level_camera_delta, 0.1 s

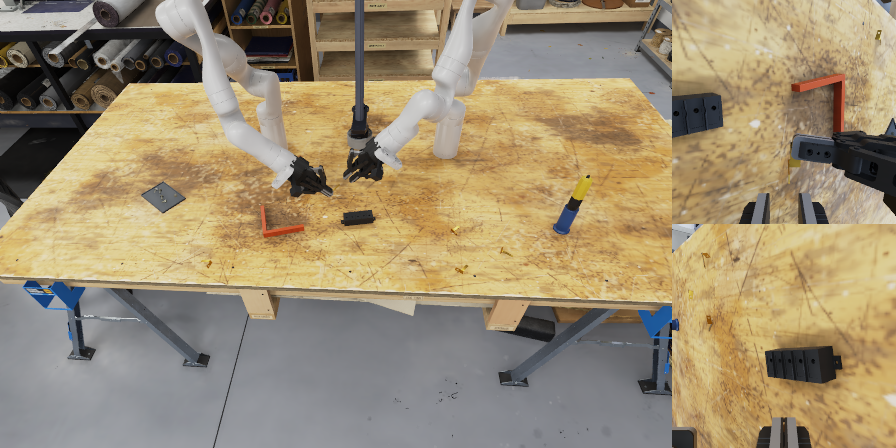R -78 841 942, 74 67 -7, -67 74 6, 0. L 7 793 955, -67 74 5, -74 -66 -7, 18. Camera 965, -4 73 69, 100 5 0

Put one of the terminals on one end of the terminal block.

R500500500500500500499 L498501500
